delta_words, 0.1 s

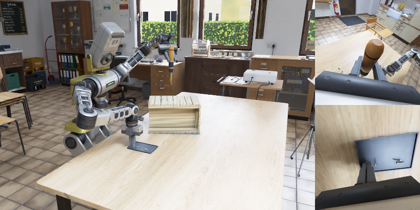R -142 647 1357, 0 100 0, 94 0 -35, 2. L 81 200 1563, 20 51 -83, -97 0 -24, 30. Base. Camera 662, 0 29 96, 100 0 0

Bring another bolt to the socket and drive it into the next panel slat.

R right 1 up 5 away 1 tipaway 0 close 2 L up 1 close 29 B500500500
